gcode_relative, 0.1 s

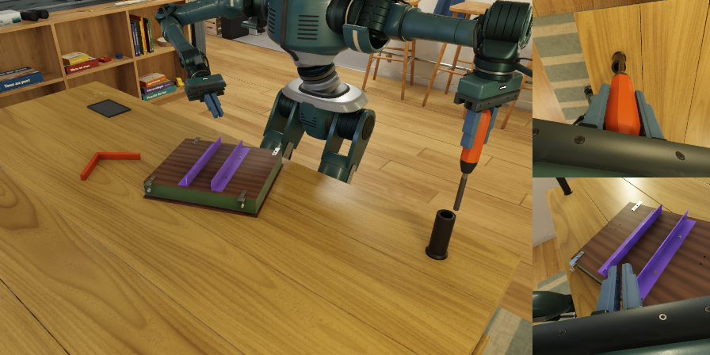R 349 -83 148, 30 81 -51, 94 -34 0, 5. L 348 608 290, 0 0 -100, 94 -33 0, 30. Base. Camera 1160 796 661, -65 -55 -52, -65 76 0

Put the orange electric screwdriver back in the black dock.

T1 G91 G1 X0.0 Y0.0 Z0.0 A0.0 B0.0 C0.0 S7.4
T2 G91 G1 X0.0 Y-1.1 Z-2.2 A0.0 B0.0 C0.0 S1.0
